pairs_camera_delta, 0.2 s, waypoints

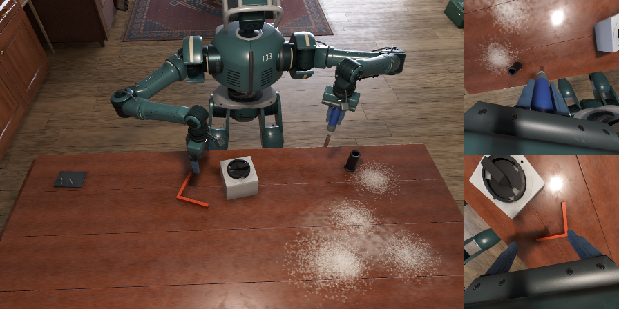R -111 15 1213, 0 64 77, -29 73 -61, 100. L 360 -124 1177, 1 64 77, -92 -29 25, 29. Base. Camera 1121, -1 -64 -77

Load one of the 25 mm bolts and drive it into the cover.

R: position x=+0 y=+1 z=+0 rotation rx=+0.4 ry=+0.3 rz=-0.1 | L: position x=+0 y=+0 z=+0 rotation rx=+0.1 ry=-0.2 rz=+0.3 grip=-29 | base forward=+2 left=-62 turn_left=-0.1
